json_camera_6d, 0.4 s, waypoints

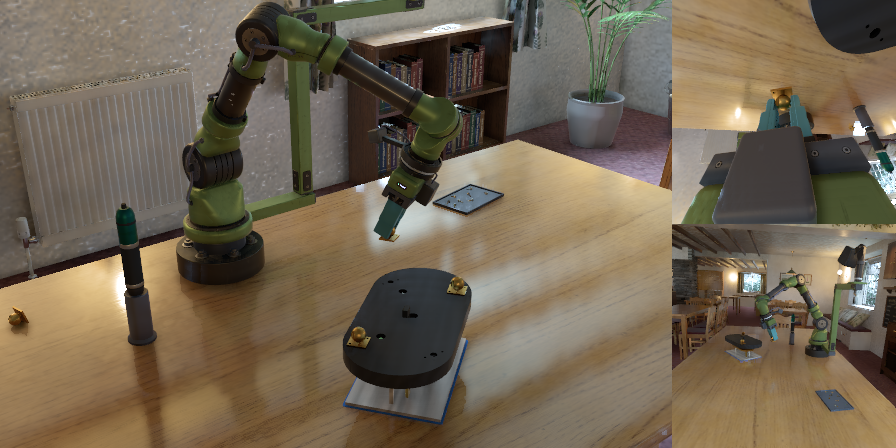R 87 3 1366, -35 76 54, -42 38 -82, 20. Camera 718, -2 -91 -42
{"arm": {"position": [0.087, 0.003, 1.366], "rotation": [0.834, 0.519, -0.188, -0.423, 0.383, -0.821], "gripper": 0.020}}

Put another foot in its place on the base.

{"arm": {"position": [0.082, 0.040, 1.284], "rotation": [0.866, 0.486, -0.113, -0.336, 0.399, -0.853], "gripper": 0.001}}
